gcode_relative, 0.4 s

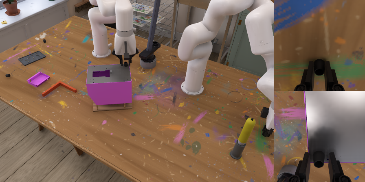R 295 39 217, 0 0 -100, 63 -78 0, 31. L 183 752 35, 0 0 -100, 99 17 0, 17. Camera 1132 648 928, -63 -41 -66, -55 84 1

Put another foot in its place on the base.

T1 G91 G1 X0.0 Y0.0 Z2.0 A0.0 B0.0 C0.0 S30.1
T2 G91 G1 X0.0 Y0.0 Z1.9 A0.0 B0.0 C0.0 S0.0
